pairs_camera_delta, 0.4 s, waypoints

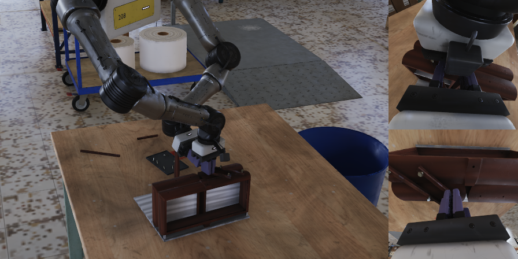R 43 123 1913, -2 88 47, -78 28 -55, 4. L 26 93 1921, 57 67 -48, -79 28 -55, 32. Base. Camera 1174, 2 -89 -46

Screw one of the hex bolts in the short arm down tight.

R: position x=-6 y=+17 z=+12 rotation rx=-0.5 ry=+15.7 rz=+8.3 grip=-4 | L: position x=+6 y=-2 z=+4 rotation rx=-0.6 ry=+15.2 rz=+8.2 grip=-32 | base forward=+0 left=+0 turn_left=+0.0
